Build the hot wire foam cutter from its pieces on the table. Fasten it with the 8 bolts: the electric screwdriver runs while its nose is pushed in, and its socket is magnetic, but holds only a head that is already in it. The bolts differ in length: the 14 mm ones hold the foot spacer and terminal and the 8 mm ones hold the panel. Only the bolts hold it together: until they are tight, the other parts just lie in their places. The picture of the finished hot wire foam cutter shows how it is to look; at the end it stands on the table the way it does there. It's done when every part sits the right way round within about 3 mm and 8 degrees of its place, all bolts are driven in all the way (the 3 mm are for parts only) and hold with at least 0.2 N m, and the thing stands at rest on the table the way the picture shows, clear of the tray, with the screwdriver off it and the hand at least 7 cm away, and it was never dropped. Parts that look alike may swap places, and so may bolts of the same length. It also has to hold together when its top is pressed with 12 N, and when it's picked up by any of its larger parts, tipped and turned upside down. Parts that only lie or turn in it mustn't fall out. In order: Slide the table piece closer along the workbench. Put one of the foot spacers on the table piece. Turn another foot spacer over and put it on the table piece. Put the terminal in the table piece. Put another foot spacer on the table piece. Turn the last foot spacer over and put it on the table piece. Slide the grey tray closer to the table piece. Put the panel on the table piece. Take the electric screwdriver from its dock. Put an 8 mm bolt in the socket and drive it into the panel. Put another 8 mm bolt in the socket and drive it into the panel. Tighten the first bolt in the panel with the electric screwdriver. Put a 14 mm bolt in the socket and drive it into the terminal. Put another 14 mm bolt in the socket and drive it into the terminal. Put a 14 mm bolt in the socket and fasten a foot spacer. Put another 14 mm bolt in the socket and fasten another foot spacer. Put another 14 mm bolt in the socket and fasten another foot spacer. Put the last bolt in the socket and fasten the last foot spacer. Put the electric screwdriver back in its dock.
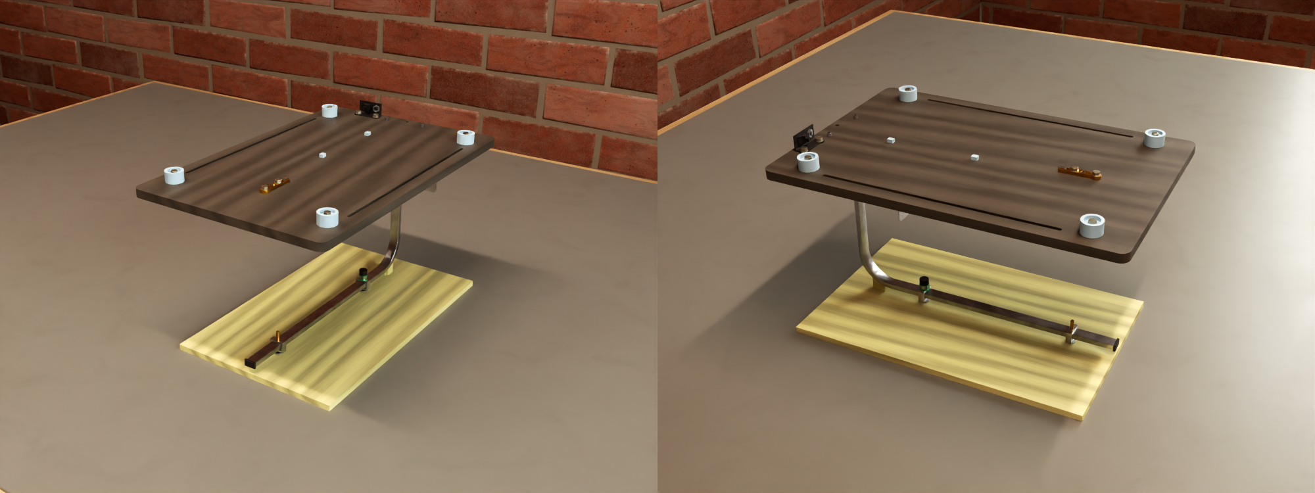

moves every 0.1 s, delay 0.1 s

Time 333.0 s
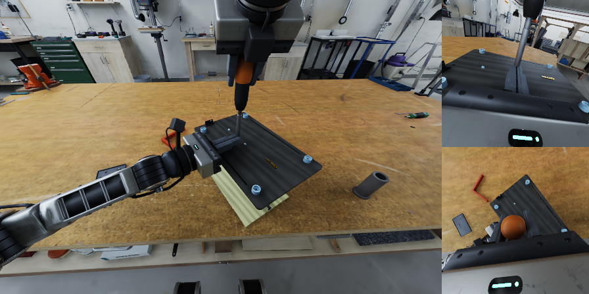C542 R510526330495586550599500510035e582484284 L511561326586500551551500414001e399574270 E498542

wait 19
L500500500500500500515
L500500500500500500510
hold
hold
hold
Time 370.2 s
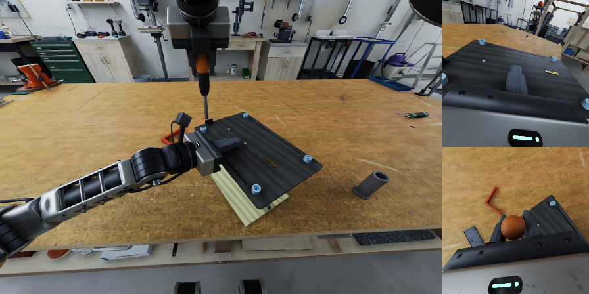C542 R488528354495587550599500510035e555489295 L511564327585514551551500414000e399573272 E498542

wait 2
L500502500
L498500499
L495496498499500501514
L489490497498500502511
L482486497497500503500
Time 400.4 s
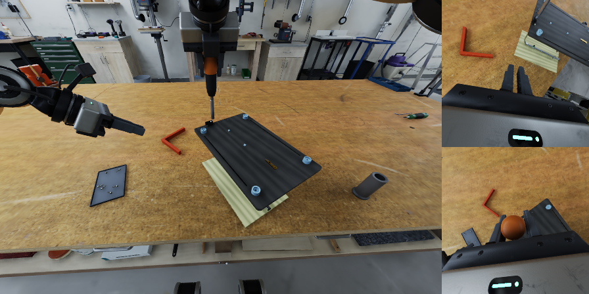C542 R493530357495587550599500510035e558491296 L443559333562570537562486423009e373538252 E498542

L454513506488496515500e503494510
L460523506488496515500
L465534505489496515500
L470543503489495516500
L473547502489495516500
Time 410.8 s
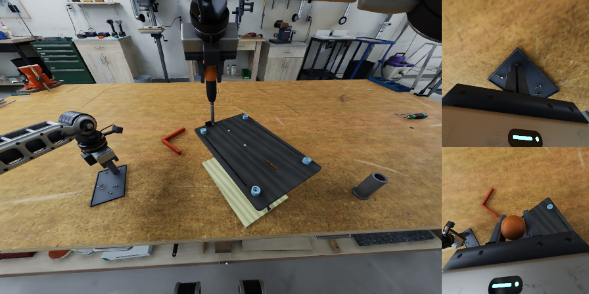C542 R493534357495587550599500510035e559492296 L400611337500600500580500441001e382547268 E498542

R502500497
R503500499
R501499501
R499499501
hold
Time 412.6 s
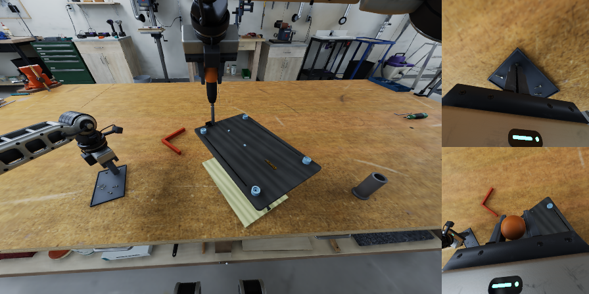C542 R493535357495587550599500510035e560492297 L400611337500600500580500441001e382547268 E498542

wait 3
R499501499
R500501499
R501501499
R502501501
R501501503
R499501503
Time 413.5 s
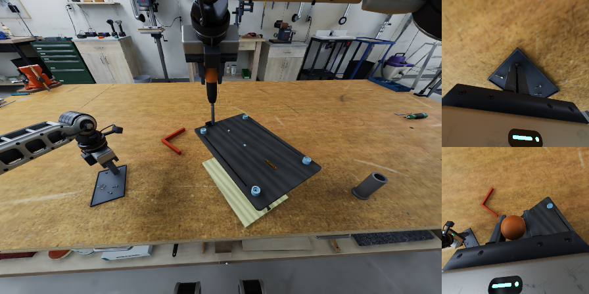C542 R493534357495586550599500510035e560492296 L400611337500600500580500441001e382547268 E498542

R497501501
R497500499
R498500497
R501500497
R502500498
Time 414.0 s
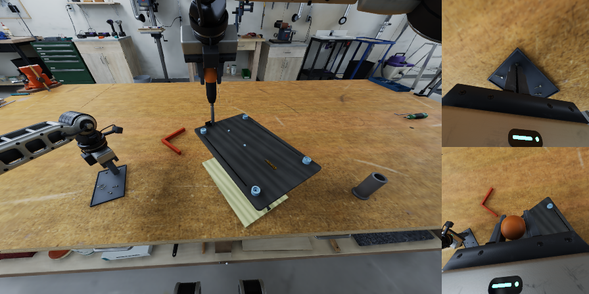C542 R493535357496586550599499510035e559492296 L400611337500600500580500441001e382547268 E498542

R502500500
R500500501
R499500501
hold
hold
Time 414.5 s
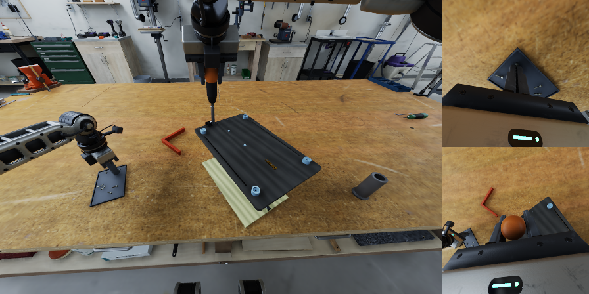C542 R493535357495587550599500510035e560492296 L400611337500600500580500441001e382547268 E498542

hold
hold
hold
hold
hold
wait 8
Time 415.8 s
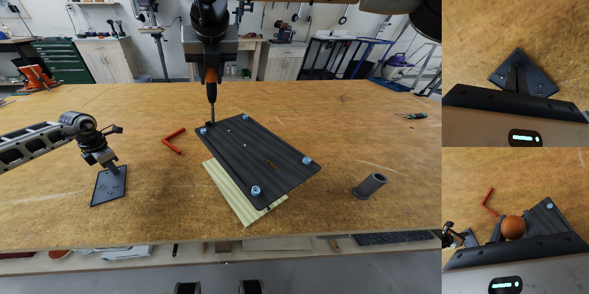C542 R493535357495587550599500510035e560492297 L400611337500600500580500441001e382547268 E498542

hold
hold
hold
hold
hold
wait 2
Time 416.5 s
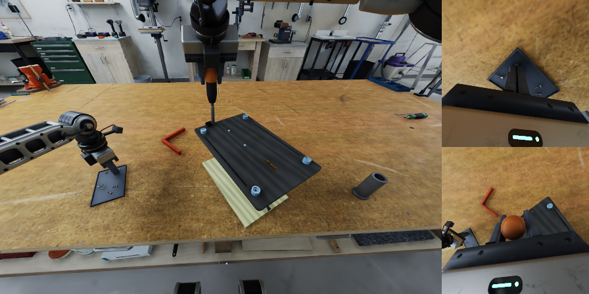C542 R493535357495587550599500510035e560492297 L400611337500600500580500441001e382547268 E498542

R500501500
R500502500
R500504500
R500506500
R500506500
hold
R500505500
hold
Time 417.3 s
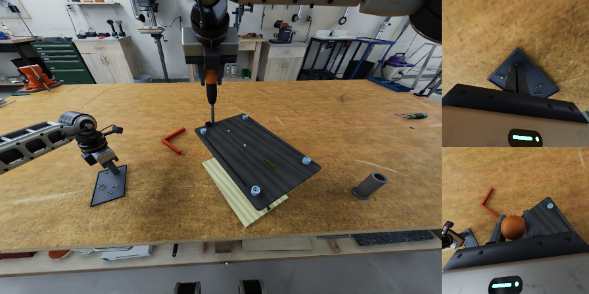C542 R493535357495586551599500510035e560493297 L400611337500600500580500441001e382547268 E498542

hold
hold
hold
hold
hold
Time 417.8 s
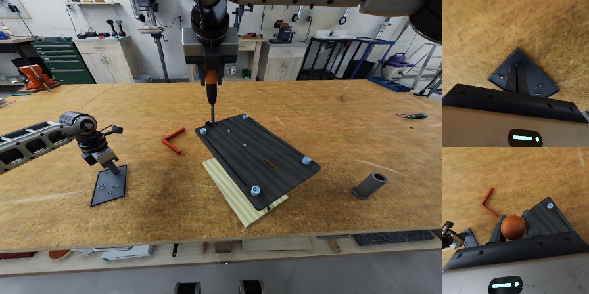C542 R493535357495586551599500510035e560493297 L400611337500600500580500441001e382547268 E498542

hold
hold
hold
hold
hold
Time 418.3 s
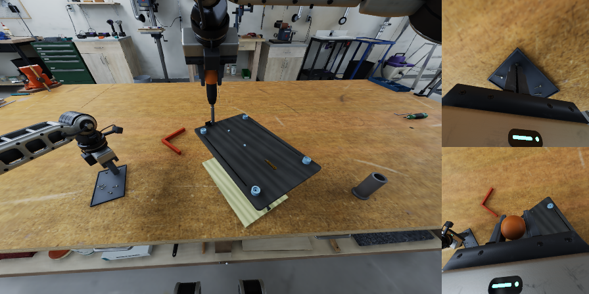C542 R493535357495586550599500510035e560493297 L400611337500600500580500441001e382547268 E498542

hold
hold
hold
R500504500 L500498500
R500505500 L500493500
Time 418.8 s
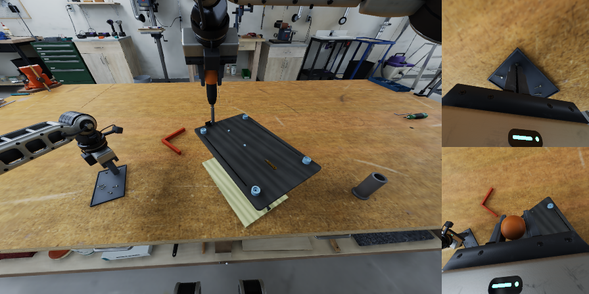C542 R493536357495586550599500510035e560493297 L400611337500600500580500441001e382547268 E498542

R500506500 L501483501501500499500
L505474501502500497500
L511465500503501494500
R500505500 L518459500505503491500
L523455499507504488500
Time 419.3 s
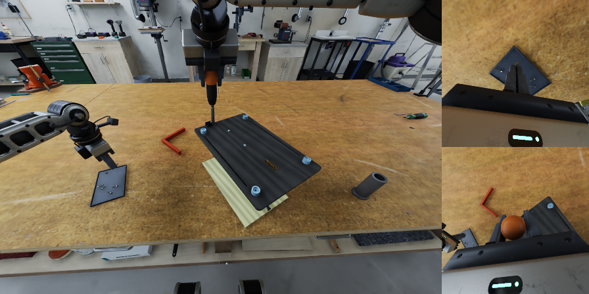C542 R493536357495586550599500510035e560493297 L403601337504600503580498440001e380544266 E498542

R500505500 L526453500509505487500
L526452500509505486500e493487490
L526452499509504486500
R500505500 L528454498509504486500
L530456498510504487500
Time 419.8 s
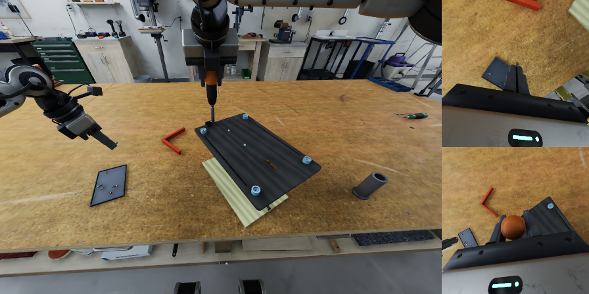C542 R493536357495586550599500511035e560493297 L416575337528595517573490433001e377538261 E498542

L536465498510504487500
L544478497510504487500
L550489496510504487500
L553495495511504487500
L555497495511504487500
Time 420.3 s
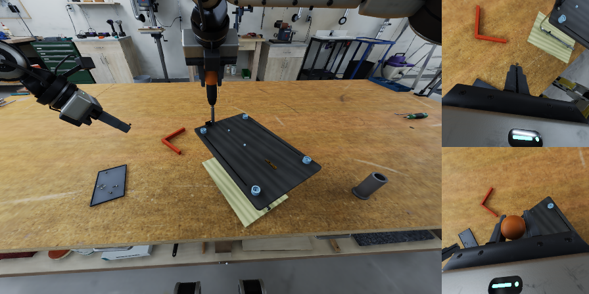C542 R493536357495586550599500510035e560493297 L437559335550581530566487426001e375537259 E498542

L556499495511504487500
L556499495512503487500e504508506
L556498495512503487500
L555497495512503487500
L554498494512502488500
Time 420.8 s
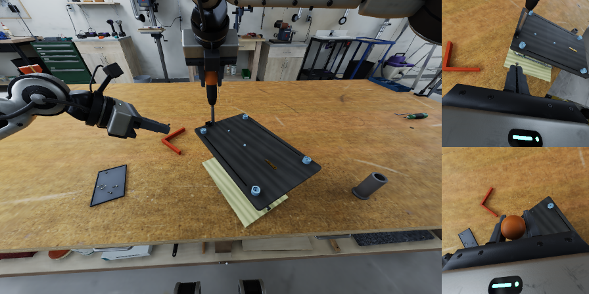C542 R493536357495586550599500510035e560493297 L467558332569559542558490419001e377542261 E498542

L553499494512502488500
L553502494512502488500
L552507494512502488500
L550510493512502488500
L543511494510501489500
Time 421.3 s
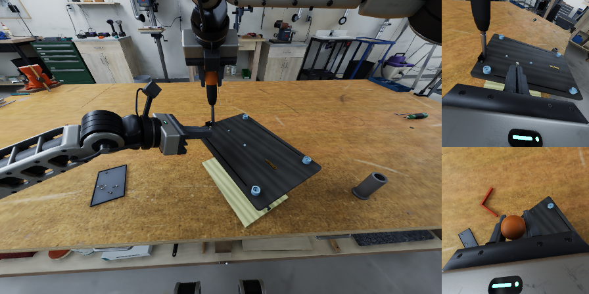C542 R493536357495586550599500510035e560493297 L495558328581533549553496415001e387556271 E498542

L533512496508500492500
L521512498506500495500
L509511500
L502509501
L500507501
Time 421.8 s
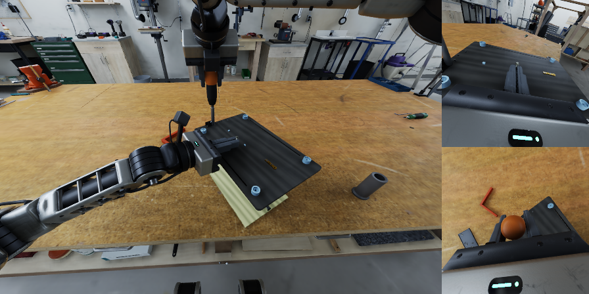C542 R493536357495586550599500510035e560493297 L511564326585515551551500414001e399574271 E498542

L500505501
hold
hold
hold
hold
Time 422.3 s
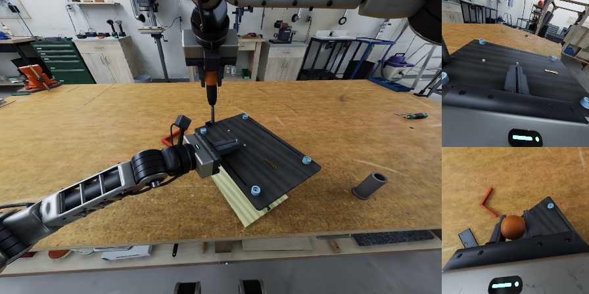C542 R493536357495586551599500510035e560493297 L511566326585515551551500414001e400575271 E498542

hold
R500503500
R500499500
R500495500
R500491500
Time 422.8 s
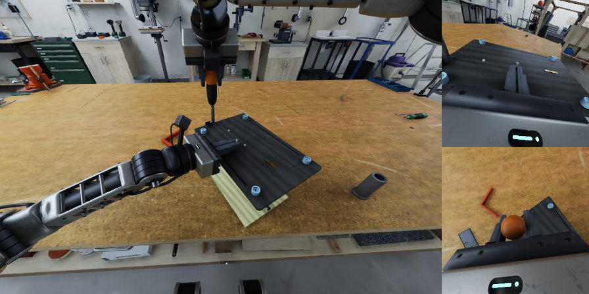C542 R493535357495586550599500510035e560493297 L511565326585515551551500414001e400575271 E498542

R499486499
R496486497
R493493496
R490497494
R489500494
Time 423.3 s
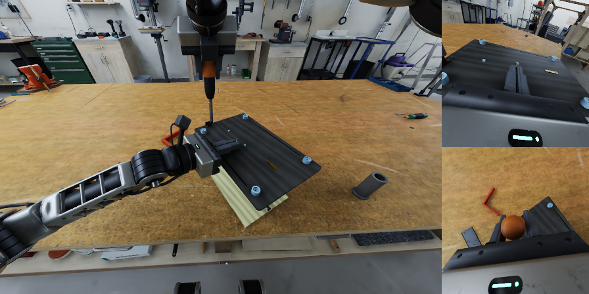C542 R491531356495587550599500510035e558491296 L511565326585515551551500414001e400575271 E498542

R492503495e495497498
R497506498
R500506499
R500507500
R500506500
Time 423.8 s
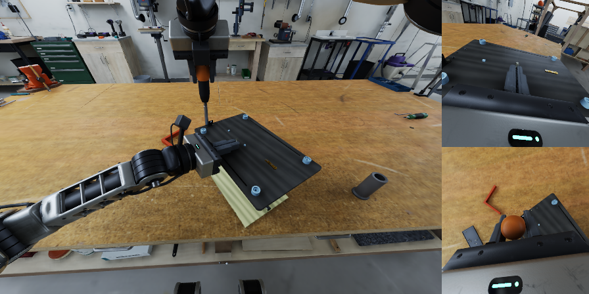C542 R488533354495587550599500510035e556491296 L511565326585515551551500414001e400575271 E498542

R500505501
R500505501
R500506501
hold
R500505500
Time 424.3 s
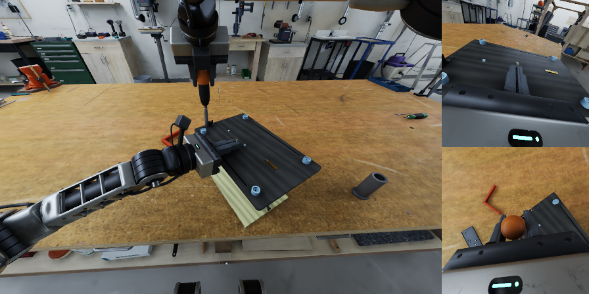C542 R488535354495587550599500510035e556491296 L511566326585515551551500414001e400575271 E498542

R500505499
hold
R501503500
hold
hold
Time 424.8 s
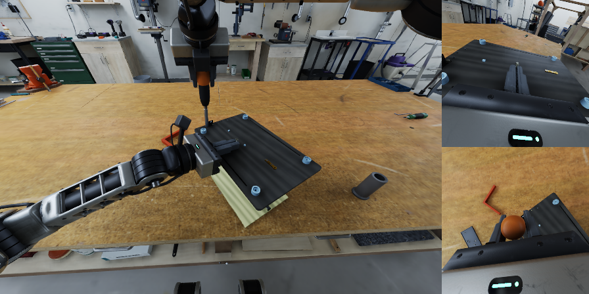C542 R488535354495586550599500510035e556491296 L511566326585515551551500414001e400575271 E498542

R500504500
hold
R500505500
hold
R500505500
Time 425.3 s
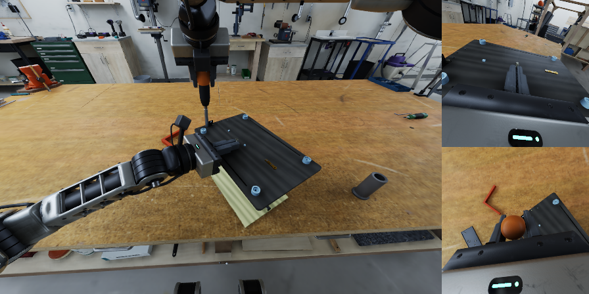C542 R488535354495586550599500510035e557491296 L511566326585515551551500414001e400575271 E498542

hold
R500505500
hold
R500505500
hold
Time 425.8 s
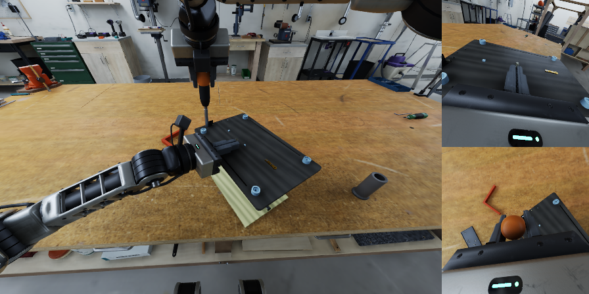C542 R488536354495586550599500510035e557492296 L511566326585515551551500414001e400575271 E498542

hold
hold
hold
hold
hold
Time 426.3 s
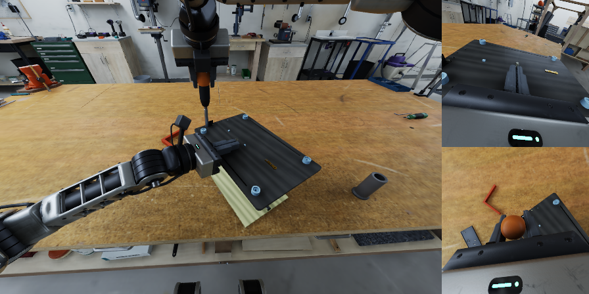C542 R488536354495586550599500511035e557492296 L511566326585515551551500414001e400575271 E498542

hold
hold
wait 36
R500503500
R500500500
R500496500
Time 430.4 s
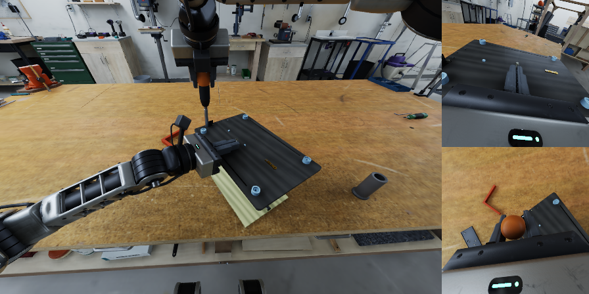C542 R488536354495586550599500510035e557492296 L511566326585515551551500414001e400575271 E498542

R500492500
R501486498
R503483496
R510486490 L500501500
R518487482 L500500500
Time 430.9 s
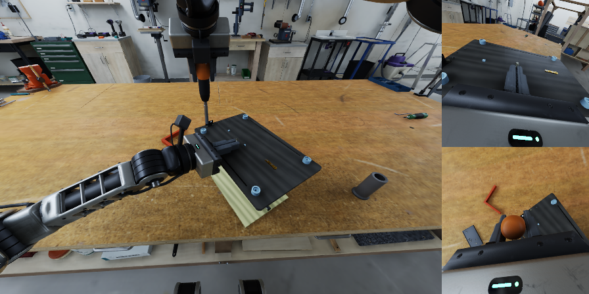C542 R489531353495587550599500510035e556490295 L511565326585515551551500414001e400575271 E498542

R525487473 L500497500
R529488467 L500495500e498495504
R531489466 L500494500
R531490467e534491482 L500495500
R526491473
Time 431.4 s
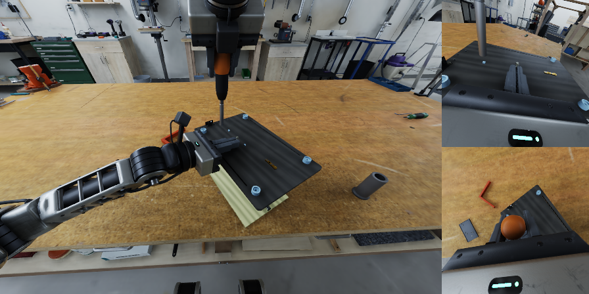C542 R502525339495586550599500510035e572485289 L511564326585515551551500414001e399573272 E498542

R518494480
R510497489
hold
hold
hold
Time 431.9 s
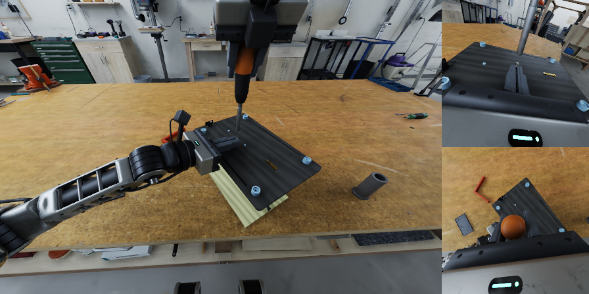C542 R510522330495587550599500510035e582483283 L511563326585515551551500414001e399573272 E498542

R500499499
hold
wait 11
R500502499
R499505498
R500508499
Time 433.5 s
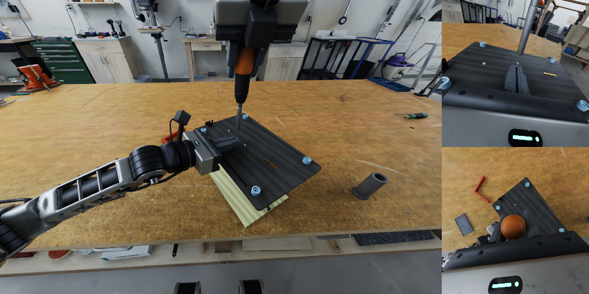C542 R510522330495587550599500510035e582483284 L511563326585515551551500414001e399573272 E498542

R500509499
R500508500 L500499500
R500506500
R500504501
R500502501
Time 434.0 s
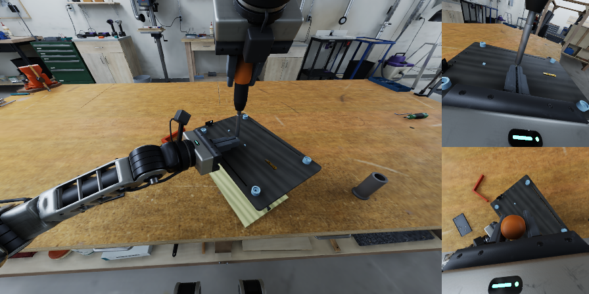C542 R510527330495587550599500510035e582485284 L511563326585516551551500414001e399573272 E498542

R499502501
R498501499
R499501497
R501501496 L500498500501500499500
R502501498 L500498500
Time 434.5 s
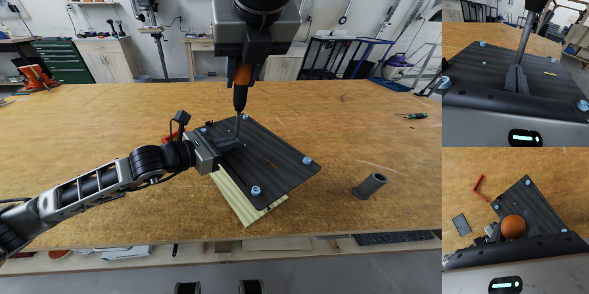C542 R510527330496586550599499510035e582485285 L511563326585516551551500414001e399573272 E498542

R503502501
R501502503
R499502503
R498503501
R499505499
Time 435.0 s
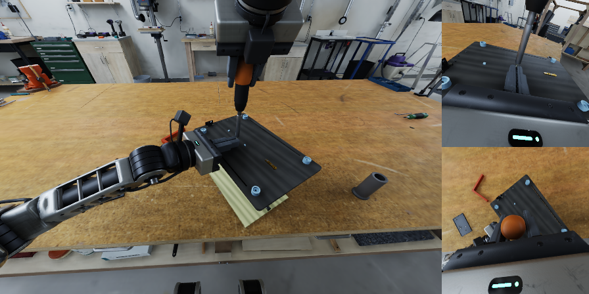C542 R510527330495587549599500510035e582485285 L511563326585516551552500414001e399573272 E498542

R500506498500500500500
R500507499
R500507499 L500497500502500498500
R500507500 L500497500503500495500
L501497500504500493500e504515489
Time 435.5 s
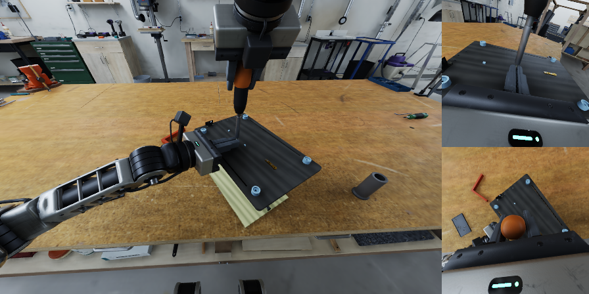C542 R510528330495586550599500510035e583485285 L511564326585515551551500414002e399573272 E498542

L501497500504500492500
R500503499 L500498500504500493500e506516488
L500498500504500494500
R500501499 L500498500503500495500
R500498499
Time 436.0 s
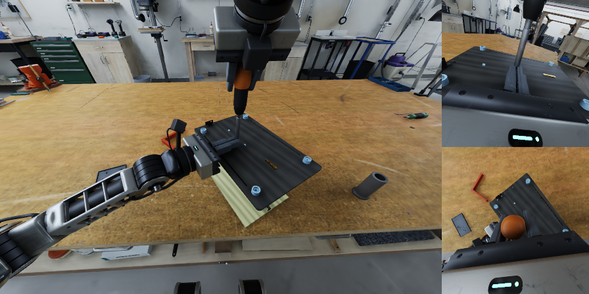C542 R510529330495587550599500510035e583486285 L511563326586503551551500414002e401580266 E498542

R500498499
Re499497498
hold
hold
hold
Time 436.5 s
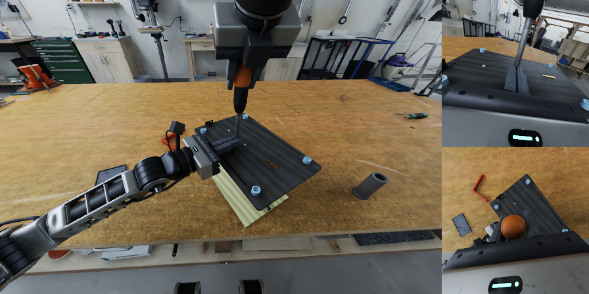C542 R510528330495586550599500510035e583485284 L511563326586500551551500414001e402581266 E498542

hold
hold
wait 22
L500499500500500500515
L500499500500500500510
hold
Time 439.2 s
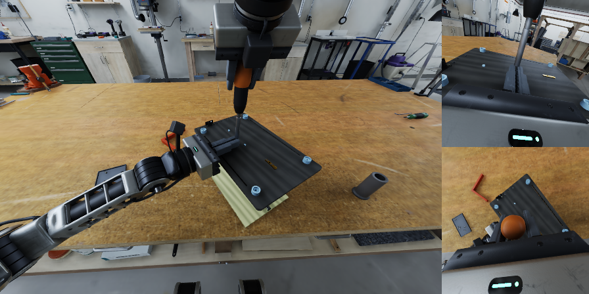C542 R510528330495587550599500510035e582485284 L511563326586500551551500414015e401580266 E498542

hold
hold
R500496500 L497501499
R500493500 L492501496e495502491
R503489497500501500500 L483499493499500502500
R508488494500503500500 L474496492498500505500
